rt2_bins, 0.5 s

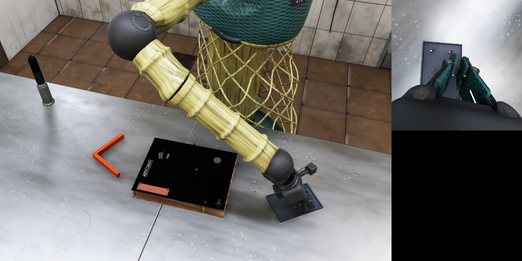R 712 -318 799, 19 46 -87, 93 -38 0, 11. Base. Camera 1094 -893 1762, -60 33 -73, 48 88 0

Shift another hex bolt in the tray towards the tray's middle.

0 129 129 123 128 128 128 230 128 128 128
